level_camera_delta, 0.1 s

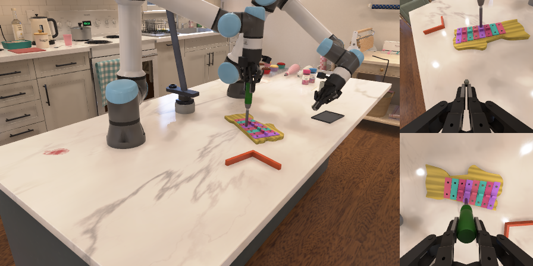R 204 319 1232, 0 100 0, 52 0 -85, 29. L 517 418 1294, -63 68 -38, -36 18 92, 3. Camera 516, 0 39 92, 100 -1 0

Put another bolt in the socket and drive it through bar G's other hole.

R500503500500500500471 L491501495501488513497
